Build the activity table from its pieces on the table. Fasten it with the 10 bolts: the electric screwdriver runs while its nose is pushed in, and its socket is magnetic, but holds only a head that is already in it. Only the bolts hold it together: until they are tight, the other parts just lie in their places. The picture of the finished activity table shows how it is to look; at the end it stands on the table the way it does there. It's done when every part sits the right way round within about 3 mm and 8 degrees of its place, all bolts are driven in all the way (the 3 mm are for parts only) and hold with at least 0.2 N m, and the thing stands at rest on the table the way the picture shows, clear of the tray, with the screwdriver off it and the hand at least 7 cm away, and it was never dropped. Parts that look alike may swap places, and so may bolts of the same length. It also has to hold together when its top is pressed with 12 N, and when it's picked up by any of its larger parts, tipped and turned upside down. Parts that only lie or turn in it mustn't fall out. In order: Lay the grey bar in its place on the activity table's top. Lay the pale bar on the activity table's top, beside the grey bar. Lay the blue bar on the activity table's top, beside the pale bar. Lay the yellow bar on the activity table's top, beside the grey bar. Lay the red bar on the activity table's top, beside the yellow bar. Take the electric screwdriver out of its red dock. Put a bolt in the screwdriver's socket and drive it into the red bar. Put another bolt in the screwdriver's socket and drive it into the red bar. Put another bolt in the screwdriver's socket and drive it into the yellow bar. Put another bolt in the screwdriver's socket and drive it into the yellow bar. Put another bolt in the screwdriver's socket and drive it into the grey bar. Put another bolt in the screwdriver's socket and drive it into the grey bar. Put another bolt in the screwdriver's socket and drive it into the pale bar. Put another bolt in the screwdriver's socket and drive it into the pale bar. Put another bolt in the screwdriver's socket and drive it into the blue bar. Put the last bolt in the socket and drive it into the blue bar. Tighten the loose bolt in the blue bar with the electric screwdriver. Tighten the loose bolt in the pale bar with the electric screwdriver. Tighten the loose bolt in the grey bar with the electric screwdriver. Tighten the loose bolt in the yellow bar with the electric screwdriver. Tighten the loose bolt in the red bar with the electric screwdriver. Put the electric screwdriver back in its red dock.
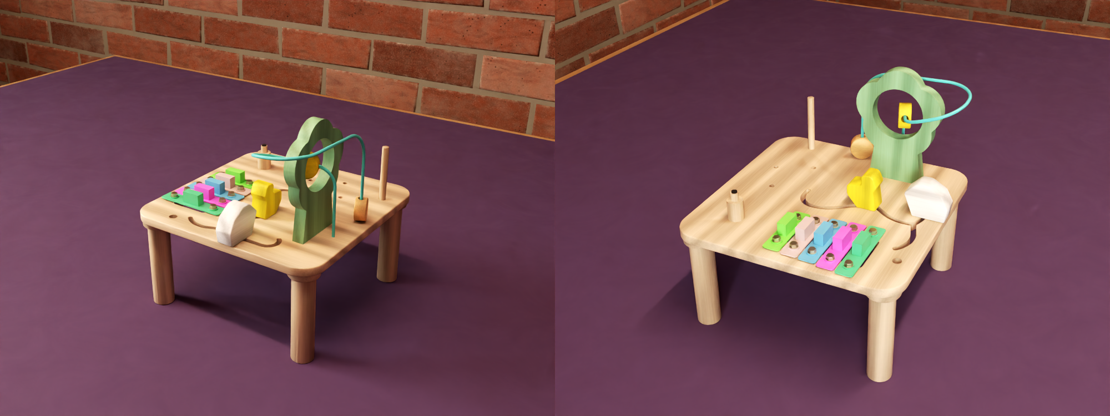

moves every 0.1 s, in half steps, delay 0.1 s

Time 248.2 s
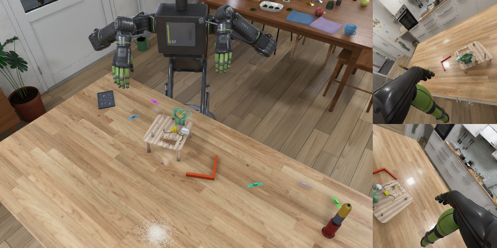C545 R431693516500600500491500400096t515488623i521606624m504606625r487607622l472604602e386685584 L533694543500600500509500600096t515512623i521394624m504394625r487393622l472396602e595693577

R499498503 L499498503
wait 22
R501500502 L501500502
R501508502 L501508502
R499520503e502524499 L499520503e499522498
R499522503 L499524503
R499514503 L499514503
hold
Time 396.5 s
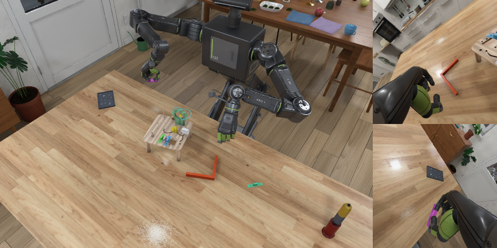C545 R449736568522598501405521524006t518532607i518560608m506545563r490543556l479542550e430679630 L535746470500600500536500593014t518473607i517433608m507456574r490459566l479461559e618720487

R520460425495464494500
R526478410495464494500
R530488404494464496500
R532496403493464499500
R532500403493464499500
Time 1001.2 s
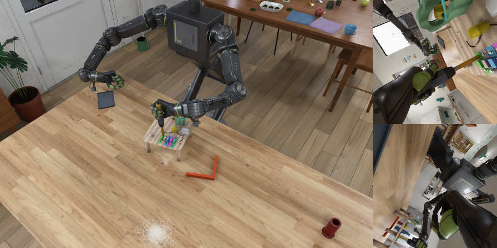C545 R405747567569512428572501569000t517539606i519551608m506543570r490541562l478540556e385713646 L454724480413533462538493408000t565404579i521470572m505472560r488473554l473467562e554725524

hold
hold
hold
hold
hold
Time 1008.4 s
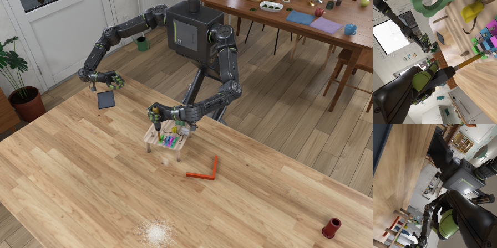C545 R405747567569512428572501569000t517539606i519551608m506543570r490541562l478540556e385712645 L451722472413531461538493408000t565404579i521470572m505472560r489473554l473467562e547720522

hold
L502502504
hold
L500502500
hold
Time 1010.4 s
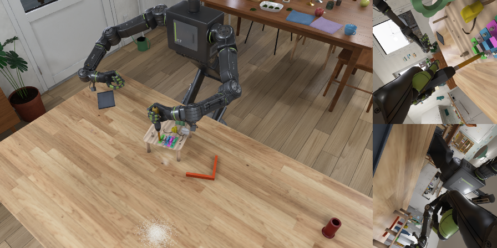C545 R405747567569512428572501569000t517539606i519551608m506543570r490541562l478540556e385712645 L451723472413531461538493408000t565404579i521470572m505472560r489473554l473467562e547720522

hold
hold
hold
hold
hold
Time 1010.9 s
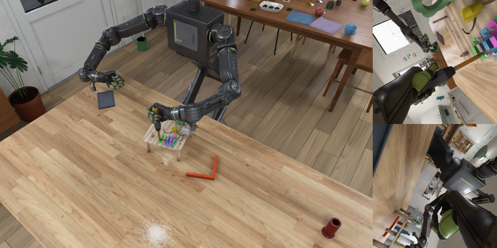C545 R405747567569512428572501569000t517539606i519551608m506543570r490541562l478540556e385712645 L451723472413531461538493408000t565404579i521470572m505472560r489473554l473467562e547720522

hold
hold
hold
hold
hold
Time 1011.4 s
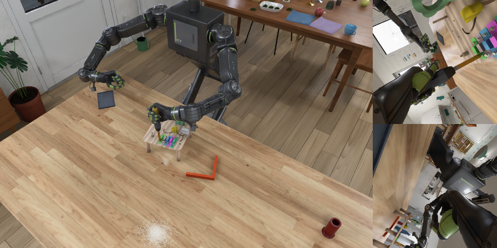C545 R405747567569512428572501569000t517539606i519551608m506543570r490541562l478540556e385712645 L451723472413531461538493408000t565404579i521470572m505472560r489473554l473467562e547720522

hold
L503504501
L504502500
hold
L501502502
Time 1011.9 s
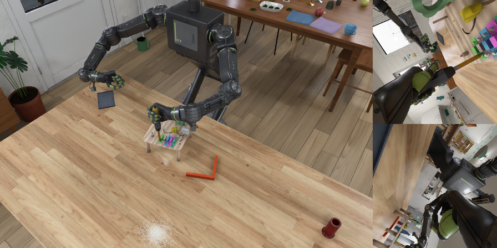C545 R405747567569512428572501569000t517539606i519551608m506543570r490541562l478540556e385712645 L451722472413531461538493408000t565404579i521470572m505472560r489473554l473467562e547720522

L501502502
L500502500
L503502501
L505502504
L502502504
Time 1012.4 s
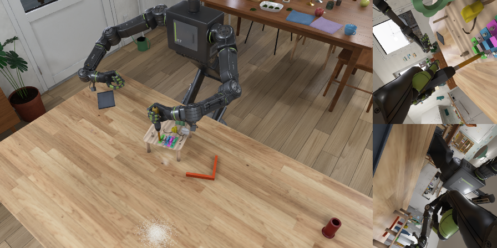C545 R405747567569512428572501569000t517539606i519551608m506543570r490541562l478540556e385712645 L451722472413531461538493408000t565404579i521470572m505472560r489473554l473467562e547720522

hold
L500504500
hold
L503504501
L503504501
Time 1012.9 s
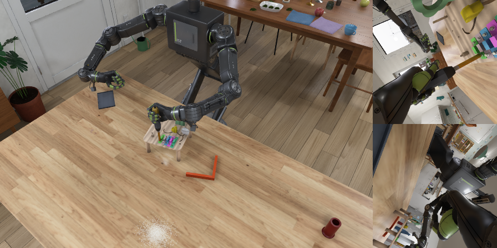C545 R405747567569512428572501569000t517539606i519551608m506543570r490541562l478540556e385712645 L451722472413531461538493408000t565404579i521470571m505472560r489473554l473467562e547720522

hold
hold
hold
hold
hold
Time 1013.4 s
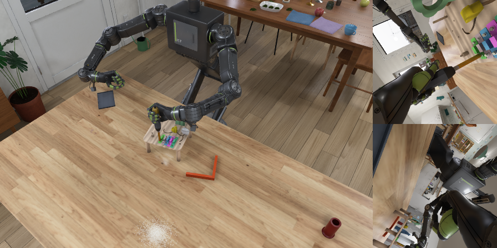C545 R405747567569512428572501569000t517539606i519551608m506543570r490541562l478540556e385712645 L451722472413531461538493408000t565404579i521470572m505472560r489473554l473467562e547720522

hold
hold
hold
hold
hold
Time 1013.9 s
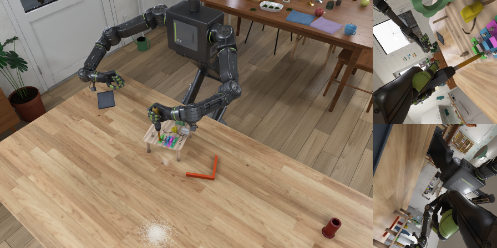C545 R405747567569512428572501569000t517539606i519551608m506543570r490541562l478540556e385712645 L451722472413531461538493408000t565404579i521470571m505472560r489473554l473467562e547720522

hold
hold
hold
hold
hold
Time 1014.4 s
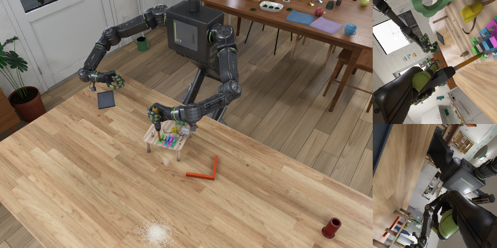C545 R405747567569512428572501569000t517539606i519551608m506543570r490541562l478540556e385712645 L451722472413531461538493408000t565404579i521470571m505472560r489473554l473467562e547720522

hold
hold
hold
hold
hold
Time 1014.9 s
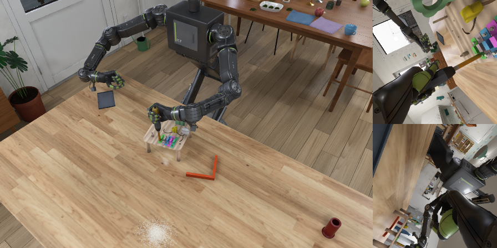C545 R405747567569512428572501569000t517539606i519551608m506543570r490541562l478540556e385712645 L451722472413531461538493408000t565404579i521470571m505472560r489473554l473467562e547720522

hold
L504502500
hold
L504500503
hold
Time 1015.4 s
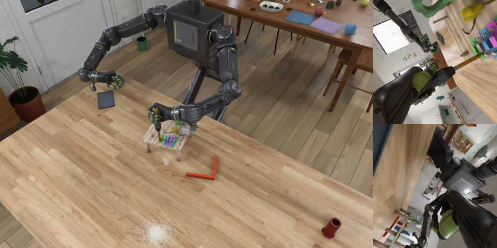C545 R405747567569512428572501569000t517539606i519551608m506543570r490541562l478540556e385712645 L451722472413531461538493408000t565404579i521470572m505472560r489473554l473467562e547720522

L500502500
L502502499
L505500502
hold
L501502502
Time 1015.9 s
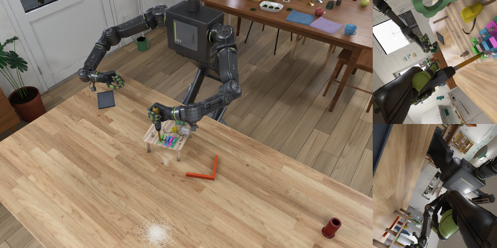C545 R405747567569512428572501569000t517539606i519551608m506543570r490541562l478540556e385712645 L451722472413531461538493408000t565404579i521470572m505472560r489473554l473467561e547720522

hold
L501504502
L503506501
hold
hold
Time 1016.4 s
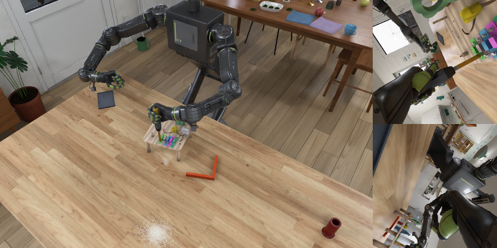C545 R405747567569512428572501569000t517539606i519551608m506543570r490541562l478540556e385712645 L451723472413531461538493408000t565404579i521470572m505472560r489473554l473467561e547720522

hold
hold
hold
hold
hold
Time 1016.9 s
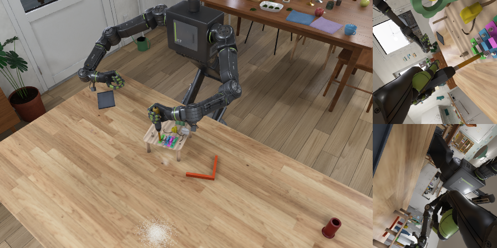C545 R405747567569512428572501569000t517539606i519551608m506543570r490541562l478540556e385712645 L451723472413531461538493408000t565404579i521470571m505472560r489473554l473467561e547720522

hold
hold
hold
hold
hold
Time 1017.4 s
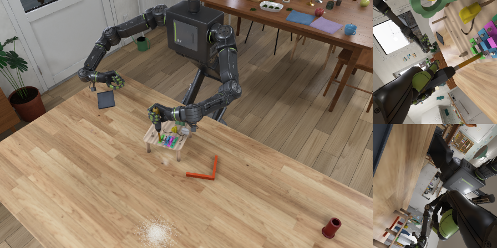C545 R405747567569512428572501569000t517539606i519551608m506543570r490541562l478540556e385712645 L451723472413531461538493408000t565404579i521470572m505472560r489473554l473467561e547720522

hold
hold
hold
hold
hold
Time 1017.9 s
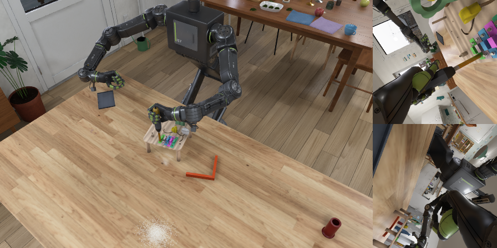C545 R405747567569512428572501569000t517539606i519551608m506543570r490541562l478540556e385712645 L451723472413531461538493408000t565404579i521470572m505472560r489473554l473467561e547720522

hold
hold
hold
hold
L501500502
